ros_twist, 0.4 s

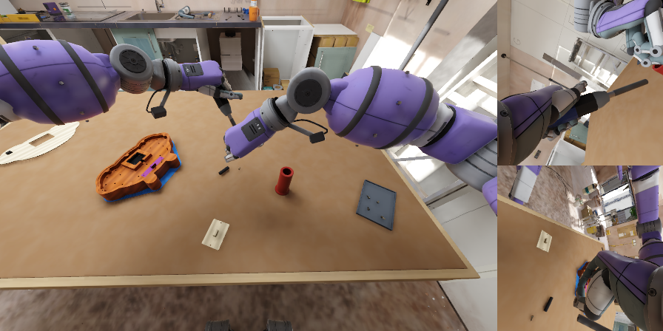R 488 30 935, 48 29 -83, -59 80 -6, 0, tips 18 39 106, 19 51 108, 7 45 63, -10 43 56. L 647 70 1005, 56 -32 -77, -13 88 -45, 0, tips 65 -96 78, 21 -36 81, 4 -33 73, -11 -27 53. Base. Head 0 50. Camera 180 0 1250, 64 0 -77, 0 -100 0

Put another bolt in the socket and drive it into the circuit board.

right_twist: {linear: {x: 0.020, y: -0.011, z: -0.009}, angular: {x: 0.00, y: 0.00, z: 0.00}}
right_gripper: {position: 0.000}
right_thumb: {thumb_x: 0.000, thumb_y: 0.000, thumb_z: 0.000}
right_index: {index_x: 0.000, index_y: 0.000, index_z: 0.000}
right_middle: {middle_x: 0.000, middle_y: 0.000, middle_z: 0.000}
right_ring: {ring_x: 0.000, ring_y: 0.000, ring_z: 0.000}
left_twist: {linear: {x: 0.000, y: 0.000, z: 0.000}, angular: {x: 0.00, y: 0.00, z: 0.00}}
left_gripper: {position: 0.000}
left_thumb: {thumb_x: 0.000, thumb_y: 0.000, thumb_z: 0.000}
left_index: {index_x: 0.000, index_y: 0.000, index_z: 0.000}
left_middle: {middle_x: 0.000, middle_y: 0.000, middle_z: 0.000}
left_ring: {ring_x: 0.000, ring_y: 0.000, ring_z: 0.000}
cmd_vel: {linear: {x: 0.000, y: 0.000}, angular: {z: 0.000}}
head: {pan: 0.00, tilt: 0.00}
